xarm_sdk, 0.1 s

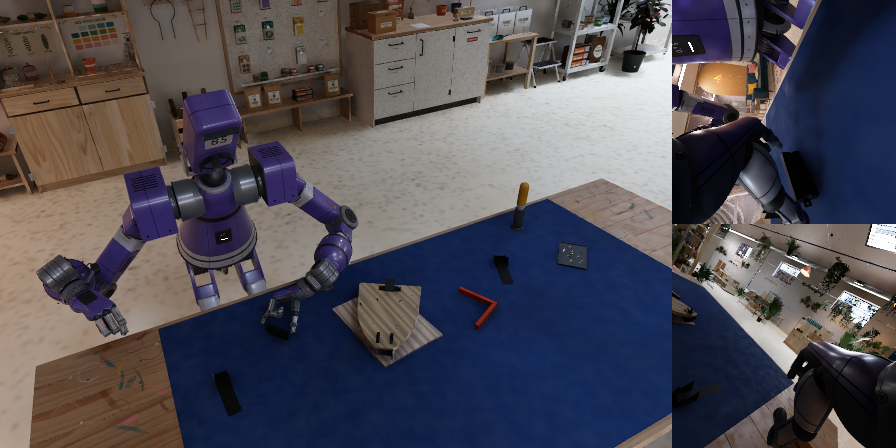R 397 -340 261, 37 20 -91, 79 45 42, 29, tips 16 16 107, 16 77 108, 6 43 74, -10 40 66. L 320 69 38, 46 -57 -68, 78 63 0, 64, tips 15 7 124, 15 -100 125, 6 -43 74, -10 -40 66. Base. Camera 1397 -178 1104, -77 33 -54, 42 90 -5
right.set_servo_cartesian([396.7, -340.3, 261.4, 154.9, 0.4, 119.5])
right.set_gripper_position(257)
right.move_thumb(16.2, 16.4, 106.8)
right.move_index(16.1, 77.3, 107.9)
right.move_middle(6.0, 43.5, 73.9)
right.move_ring(-10.1, 40.2, 65.8)
left.set_servo_cartesian([320.2, 68.6, 38.1, -180.0, 46.9, 128.7])
left.set_gripper_position(565)
left.move_thumb(15.3, 7.1, 124.0)
left.move_index(15.3, -100.0, 124.9)
left.move_middle(6.2, -43.4, 73.8)
left.move_ring(-9.7, -40.0, 65.8)
base.move(0.0, 0.0, 0.0)

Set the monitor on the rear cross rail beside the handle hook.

right.set_servo_cartesian([396.8, -340.4, 261.3, 154.9, 0.4, 119.5])
right.move_thumb(16.2, 16.1, 106.6)
right.move_middle(6.1, 43.7, 73.3)
right.move_ring(-10.1, 40.3, 65.5)
left.set_servo_cartesian([322.8, 65.2, 30.1, -180.1, 46.8, 128.7])
left.set_gripper_position(568)
left.move_thumb(15.2, 7.1, 123.9)
left.move_index(15.3, -100.2, 124.9)
left.move_middle(6.2, -43.8, 73.6)
left.move_ring(-9.7, -40.0, 65.9)
base.move(-0.2, -0.2, 0.0)
